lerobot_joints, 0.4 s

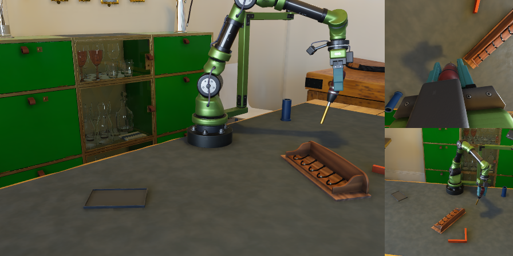R joints -37 16 4 92 -35 80 -3, 356 250 219, 17 -8 -98, 41 -90 15, 37. Camera 920 -933 443, -71 65 -29, 68 74 0
{"j1.pos": -36.9, "j2.pos": 16.5, "j3.pos": 3.9, "j4.pos": 92.2, "j5.pos": -34.9, "j6.pos": 79.9, "j7.pos": -2.8, "grip.pos": 40}

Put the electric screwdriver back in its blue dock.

{"j1.pos": -41.8, "j2.pos": 9.7, "j3.pos": 12.7, "j4.pos": 99.5, "j5.pos": -30.2, "j6.pos": 72.3, "j7.pos": -14.5, "grip.pos": 0}
